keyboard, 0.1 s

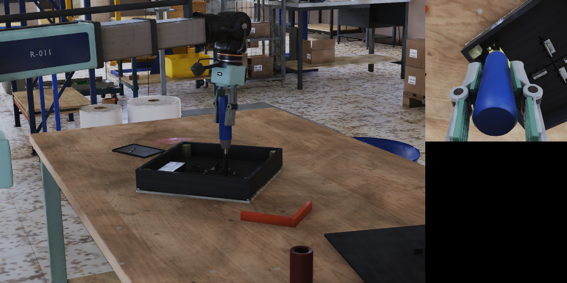R 20 378 1712, -11 99 -8, -61 0 80, 31. Base. Camera 583, -1 25 97, 100 2 0

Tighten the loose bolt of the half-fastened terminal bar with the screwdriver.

> d2 r3 w1 x10
